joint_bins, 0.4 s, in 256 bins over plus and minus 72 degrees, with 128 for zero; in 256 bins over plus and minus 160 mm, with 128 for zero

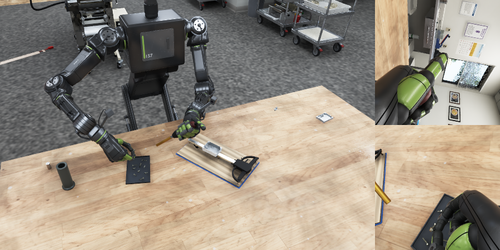R joints 45 57 -47 84 99 -58 27, 518 -248 79, -26 70 -66, 95 7 -30, 0, tips 18 40 105, 19 53 107, 6 45 63, -10 43 56, -22 42 51. L joints 34 -3 -31 78 41 -4 112, 633 -87 267, 31 -71 63, -91 -2 42, 0, tips 67 -95 80, 21 -41 78, 5 -36 73, -11 -35 71, -29 -47 76. Torso joints 363. Base. Camera 1404 -378 907, -73 30 -62, 37 93 1

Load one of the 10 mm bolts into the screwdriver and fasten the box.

134 123 127 116 139 118 142 1 128 128 128 128 128 128 128 128 128 128 128 128 128 128 128 146 129 98 100 150 161 151 0 128 128 128 128 128 128 128 128 128 128 128 128 128 128 128 128 128 128 128
